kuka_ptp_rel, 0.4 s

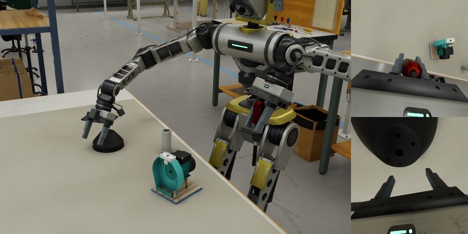R joints 51 52 -65 81 57 -52 22, 574 -328 58, 49 6 -87, -13 99 0, 82. L joints 84 78 -68 112 85 -78 19, 468 348 304, 46 -12 -88, -26 -97 -1, 30. Torso joints 419. Base. Camera 1278 920 724, -62 -68 -38, -74 67 1

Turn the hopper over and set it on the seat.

R: PTP_REL {A1 -2.08, A2 -1.60, A3 -0.42, A4 -2.64, A5 -1.32, A6 2.93, A7 -0.21}
L: GRIP(0.1)
